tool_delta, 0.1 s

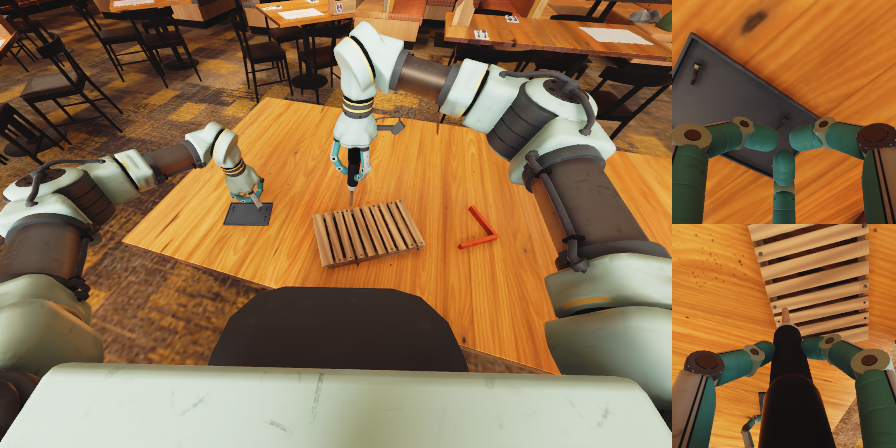R 42 380 442, 0 100 0, -51 0 -86, 22, tips 0 -17 146, 21 12 146, -15 7 146. L -263 555 494, 6 99 12, 40 -13 90, 12, tips 0 14 133, 12 -7 133, -12 -7 132. Base. Camera 599, 0 81 58, 100 0 0

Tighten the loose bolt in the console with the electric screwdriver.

R539544494500500500485t500521488i474484484m525488483 L500500500500500500499t500500500i500500500m500500500 B500500500
